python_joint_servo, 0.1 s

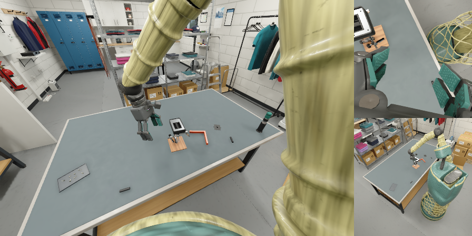R joints 153 -3 36 112 -23 -62 -12, 555 37 313, -14 -25 -96, -88 47 0, 92. Torso joints 610. Base. Head -9 38. Camera 135 -13 711, 78 -12 -62, -15 -99 0
arm.servo_j([2.676, -0.061, 0.634, 1.956, -0.394, -1.075, -0.212])
arm.gripper.move(0.092)
torso.move(0.610)
base.move(0.000, 0.000, 0.000)
head.move(-0.156, 0.665)

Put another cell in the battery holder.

arm.servo_j([2.682, -0.041, 0.686, 2.001, -0.480, -1.030, -0.332])
arm.gripper.move(0.098)
